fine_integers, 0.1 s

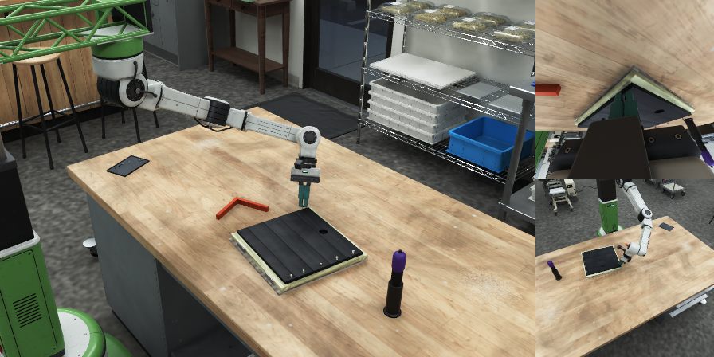R 797 -273 54, -35 -30 -89, 65 -76 0, 6. Base. Camera -331 -1471 1077, 55 68 -49, 77 -63 -1
79690,-27348,5404,27231,10020,-6670,599,0,0,0

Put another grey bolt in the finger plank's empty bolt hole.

79708,-27348,5215,27232,10021,-6665,0,2,-1,0
